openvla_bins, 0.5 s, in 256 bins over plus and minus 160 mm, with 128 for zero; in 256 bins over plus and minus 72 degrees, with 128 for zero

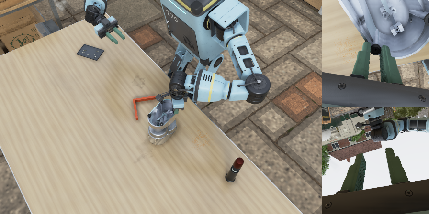R -200 -327 1372, 68 67 -30, 73 -60 33, 32. L 70 12 1350, -1 56 83, -12 -82 55, 16. Base. Camera 1327, 0 -56 -83

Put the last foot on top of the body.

128 128 128 128 128 128 75 128 128 129 128 128 128 65 128 128 128
